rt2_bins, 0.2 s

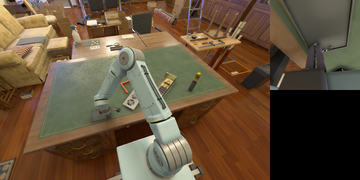R 441 239 779, 0 -1 -100, 99 -14 0, 4. Base. Camera 13 161 1524, 62 -20 -76, -30 -95 0

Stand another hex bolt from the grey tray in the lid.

0 129 134 128 128 128 129 236 128 128 128
